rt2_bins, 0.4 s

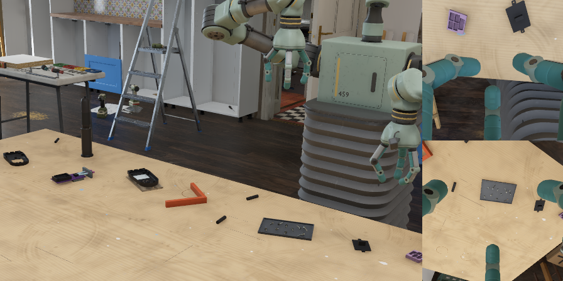R 365 -117 399, 0 0 -100, 0 100 0, 99, tips 0 -58 146, 50 29 146, -50 29 146. L 428 244 202, 0 -1 -100, 58 -81 1, 35, tips 0 32 144, 20 -12 142, -19 -11 142. Base. Camera 1786 622 689, -78 -55 -29, -58 81 3

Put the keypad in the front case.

0 128 128 128 128 128 128 76 128 128 128 128 128 128 128 128 128 131 168 73 129 129 204 160 128 120 120 120 133 118 136 133 118 128 128 128
